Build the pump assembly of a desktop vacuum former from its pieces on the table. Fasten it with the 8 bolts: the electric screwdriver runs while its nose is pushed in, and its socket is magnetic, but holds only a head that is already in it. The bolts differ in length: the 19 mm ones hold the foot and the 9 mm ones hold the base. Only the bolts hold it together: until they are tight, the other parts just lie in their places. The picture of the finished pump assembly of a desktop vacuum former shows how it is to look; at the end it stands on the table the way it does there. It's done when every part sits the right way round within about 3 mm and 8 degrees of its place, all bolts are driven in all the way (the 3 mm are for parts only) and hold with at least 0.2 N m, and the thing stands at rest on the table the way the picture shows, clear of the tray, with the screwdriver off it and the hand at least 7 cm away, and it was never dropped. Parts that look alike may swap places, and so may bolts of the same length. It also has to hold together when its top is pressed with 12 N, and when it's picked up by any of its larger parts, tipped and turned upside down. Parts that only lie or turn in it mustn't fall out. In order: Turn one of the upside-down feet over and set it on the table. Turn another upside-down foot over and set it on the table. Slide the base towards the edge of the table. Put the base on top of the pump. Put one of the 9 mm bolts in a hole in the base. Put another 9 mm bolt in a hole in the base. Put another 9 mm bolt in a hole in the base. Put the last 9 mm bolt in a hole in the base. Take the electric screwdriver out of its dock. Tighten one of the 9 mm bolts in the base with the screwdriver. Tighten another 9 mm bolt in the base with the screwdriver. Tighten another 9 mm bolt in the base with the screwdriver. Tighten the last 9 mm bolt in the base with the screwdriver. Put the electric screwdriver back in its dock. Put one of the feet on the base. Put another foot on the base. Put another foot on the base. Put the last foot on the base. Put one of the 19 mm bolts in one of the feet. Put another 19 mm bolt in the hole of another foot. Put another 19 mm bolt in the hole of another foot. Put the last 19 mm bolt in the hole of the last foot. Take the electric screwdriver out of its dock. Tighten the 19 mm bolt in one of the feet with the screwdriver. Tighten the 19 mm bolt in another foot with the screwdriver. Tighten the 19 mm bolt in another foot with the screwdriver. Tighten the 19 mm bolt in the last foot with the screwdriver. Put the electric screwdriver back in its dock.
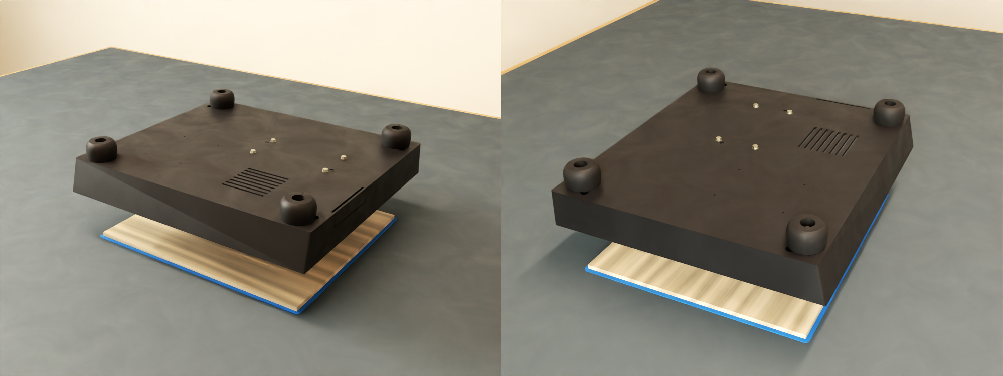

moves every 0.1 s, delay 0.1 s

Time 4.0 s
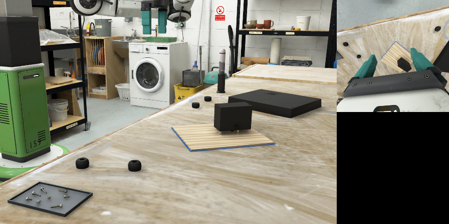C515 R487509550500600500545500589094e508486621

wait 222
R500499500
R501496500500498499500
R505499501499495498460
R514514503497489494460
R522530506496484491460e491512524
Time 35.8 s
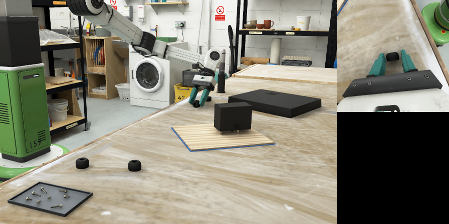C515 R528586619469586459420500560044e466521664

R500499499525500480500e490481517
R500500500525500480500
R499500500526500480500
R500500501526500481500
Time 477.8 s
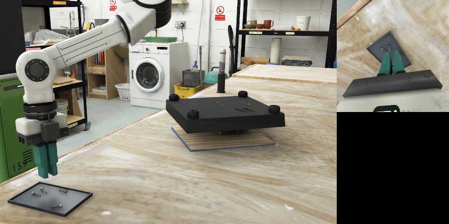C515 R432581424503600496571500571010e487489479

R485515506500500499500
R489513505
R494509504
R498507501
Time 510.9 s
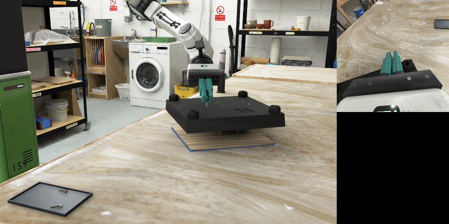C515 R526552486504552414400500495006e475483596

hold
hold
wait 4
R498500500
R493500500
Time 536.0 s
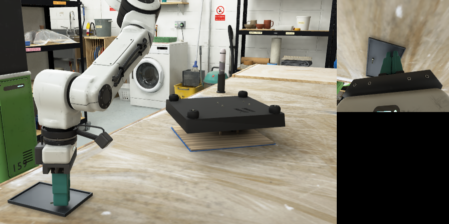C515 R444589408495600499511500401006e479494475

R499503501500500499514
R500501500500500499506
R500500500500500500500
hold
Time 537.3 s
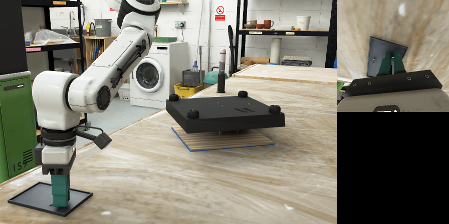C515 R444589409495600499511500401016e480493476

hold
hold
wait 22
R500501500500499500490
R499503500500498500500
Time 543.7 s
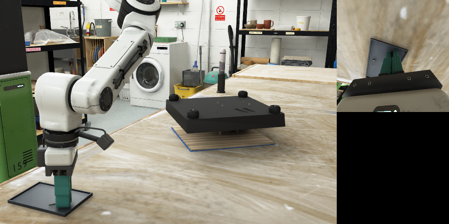C515 R445588409495600499515499401006e482492477

R502468525497476507500
R504466537496470509500e537500553
R506468545496467510500
R508472550497466510500
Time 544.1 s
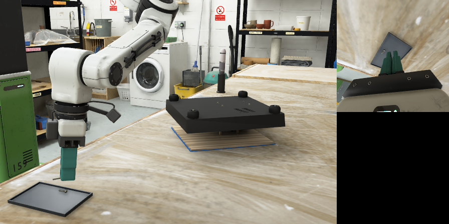C515 R446575421487599490548497413006e496493498

R510477553498467510500
R511479554498468511500
R512480553498469511500e503505583
R512481551498469511500
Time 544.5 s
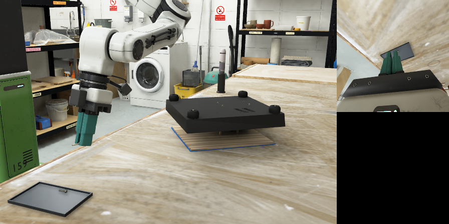C515 R450565442480595477583504445006e501496532

R512483550499469512500
R514485550499469512500
R515486550498469513500
R515486549498470513500
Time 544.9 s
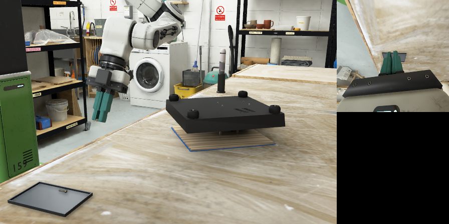C515 R456558463478591465597518486006e492495567

R515486546498470514500
R517487543498469514500
R519487541498469515500
R522488540498469515500
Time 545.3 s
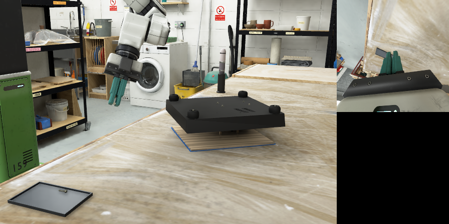C515 R462553481479586453591535523006e479489589

R524488538497469516500
R525489537497468516500
R528490535497468516500
R530490534496468517500
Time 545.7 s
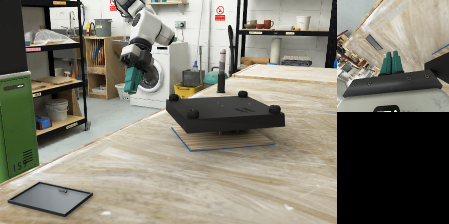C515 R472548497484580441561554558006e458480608

R532490533495468518500
R535490531495469518500
R537491529494469518500
R538492527494469518500
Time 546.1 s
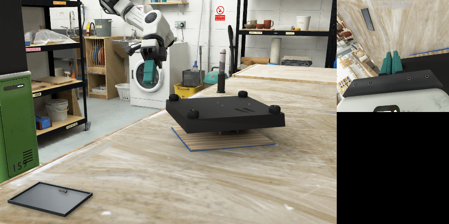C515 R487543513496572430508570571006e438477614

R538492526494469518500
R540494525493469519500
R542496525492469519500
R545498524491469518500
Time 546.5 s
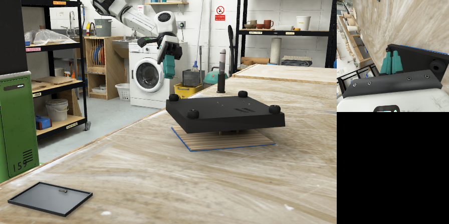C515 R504540524510565425458571556006e433479614

R547498523491470518500e506505497
R547499521490470518500
R546501519489470518500
R545503517489470518500e513506495
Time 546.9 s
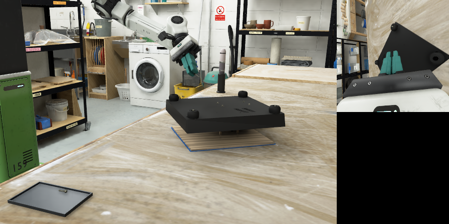C515 R523539533527559424422560519006e437482612

R545505516488470518500
R546507515487470517500e517506494
R545510513487470516500
R543511512486470516500
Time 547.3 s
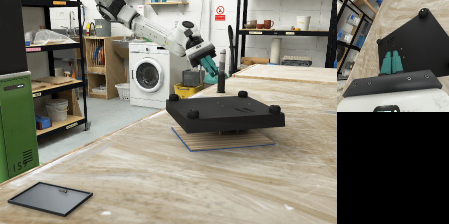C515 R540541540542555428411540479006e442484610

R539512511485471516500
R532515509486473514500
R523516506488477511500
R512514503492484507500
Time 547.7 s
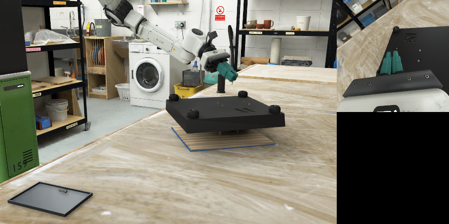C515 R558547545559552438425508434006e449489605

R504510502496491504500
R501505500
hold
R500500499500500500500
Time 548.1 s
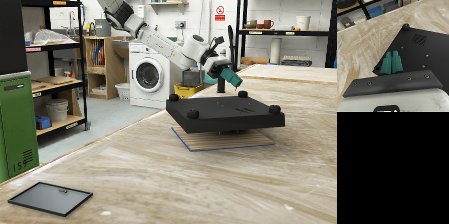C515 R560551546564551443433500426006e449491604

hold
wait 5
R501500502
R504500506
R508500511
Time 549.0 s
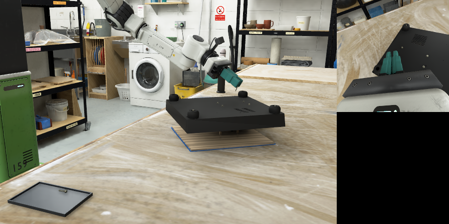C515 R560551546564551443433500426006e449491604

R512500515
R515501518
R516501519
R514503517
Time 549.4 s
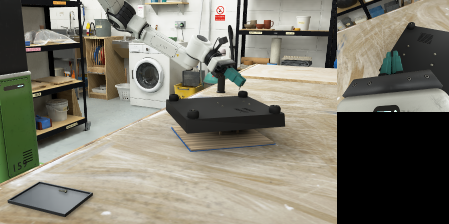C515 R566552553564551442433500426006e453492602

R508505511
R503507505
R501507502
R501505500
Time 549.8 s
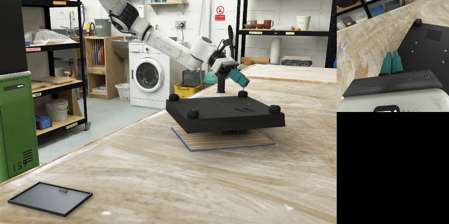C515 R569554557564551442433500426006e454494600

R500503500
R500502499
hold
R499501500
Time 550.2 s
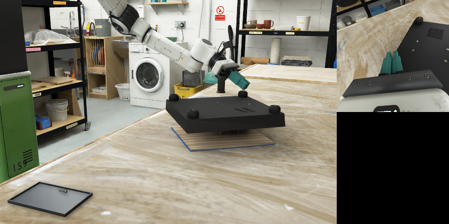C515 R569555557564551443433500426006e454495599

hold
hold
R500500499
R501500499
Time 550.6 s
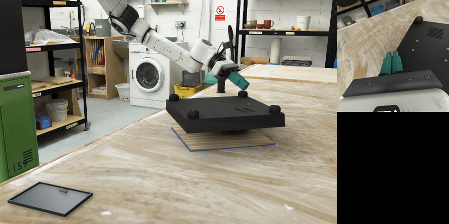C515 R569556557564551443433500426006e454495599

hold
R501499501
R500500502
hold
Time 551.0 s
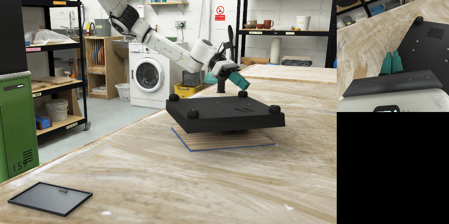C515 R569556557564551443433500426006e455495599

R498500500
hold
R499500498
hold
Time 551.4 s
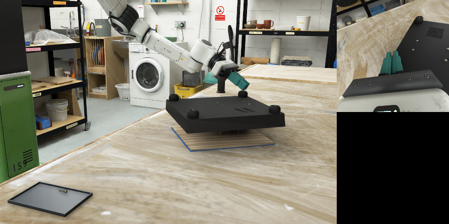C515 R569556557564551443433500426006e454495599

R502500498
hold
R502500501
R500500503
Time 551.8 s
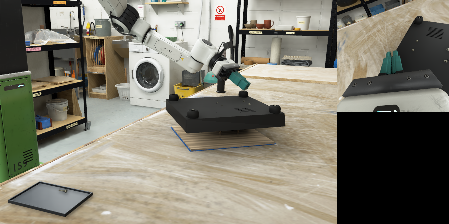C515 R569556557564552443433500426006e455495599

R499500503
R498500502
R498500499
R498501497
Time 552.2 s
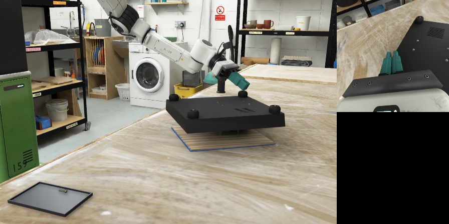C515 R569556558564551443433500426006e454495599

R500501497499500499500
R501501498498500498500
R502500499497500497500
R501499501495500495500
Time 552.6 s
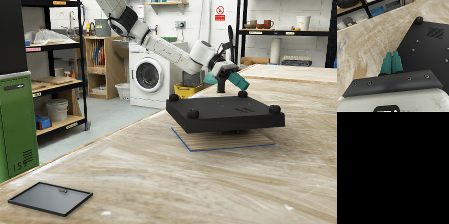C515 R569556557565549442433500426006e454497598

R498499504494500494500
R497499504493500492500e488524480
R496499502492500491500
R496499501492500491500e491524474
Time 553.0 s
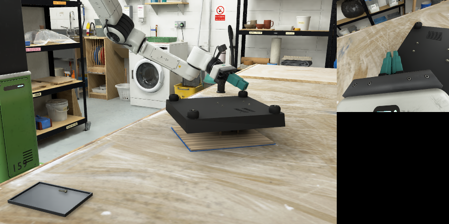C515 R568556558569535437433500426006e449507590

R498499502492500491500
R499500502494500493500e499516479
hold
R500499500499499499500
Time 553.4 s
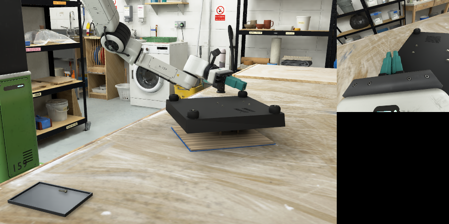C515 R567556559572523435433500426006e448513582

R500499500
hold
hold
hold
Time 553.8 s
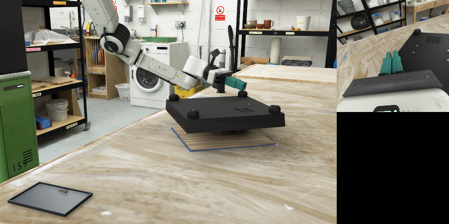C515 R567556559573523435434500425006e448514581

R499500499
R499501499
hold
R500500500500501500514
R500499500500501500504
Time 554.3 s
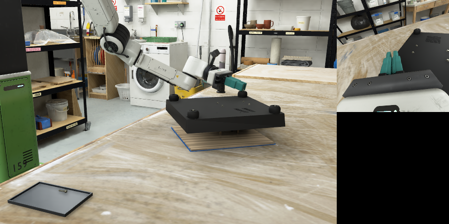C515 R567556559572523435433500426006e448514581

hold
hold
hold
hold
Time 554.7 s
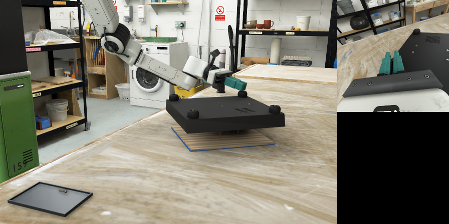C515 R567556559572523435433500426010e448514581

hold
hold
hold
hold
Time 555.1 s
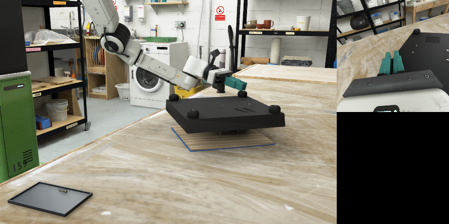C515 R567556559572523435433500426010e448514581

hold
hold
hold
hold
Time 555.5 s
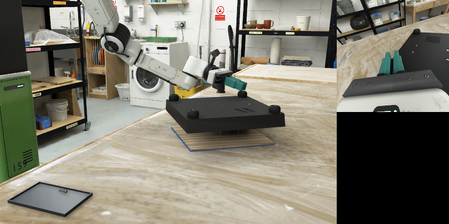C515 R567556559572523435433500426010e448514581

hold
hold
hold
hold
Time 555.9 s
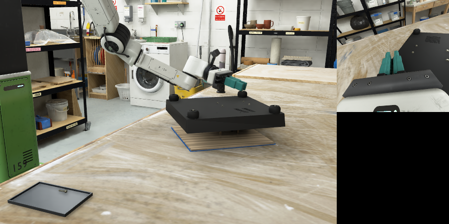C515 R567556559572523435433500426010e448514581

hold
hold
hold
hold
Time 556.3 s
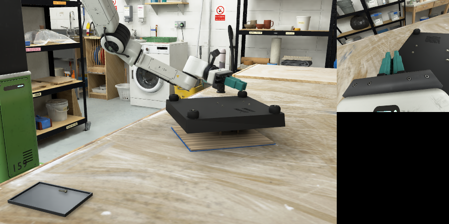C515 R567556559572523435433500426010e448514581

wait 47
R499498500
R498491501
R495484498501503501490
R486478488503510503500
R475478476505519504500e499478528
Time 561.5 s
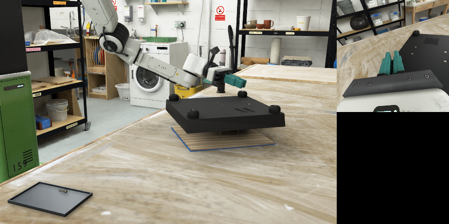C515 R565551558570524433431500428010e446511586

R467484467506528505500
R462491460507535505500
R461496457509538504500e532471517
R461498456509538503500
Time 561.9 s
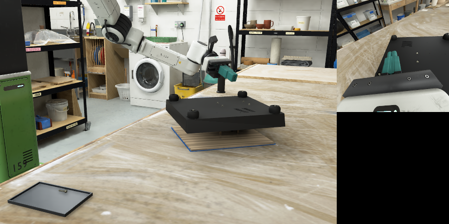C515 R552546543536536414408500462000e453500595

R461500455509538502500
R460502454509538501500e541478497
R460503456509538499500
R461503457509537498500
